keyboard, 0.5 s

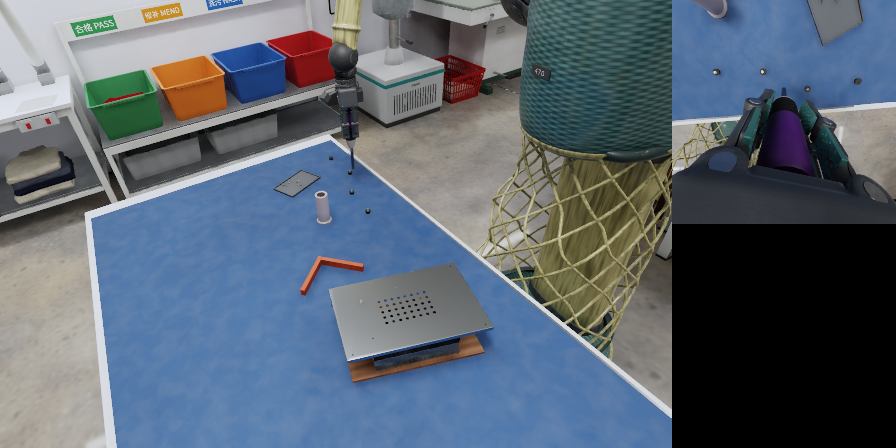R -12 626 1289, 1 100 -1, -9 1 100, 34. Base. Camera 831, -6 61 79, 100 9 0

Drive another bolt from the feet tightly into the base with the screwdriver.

> f14 w60 x10
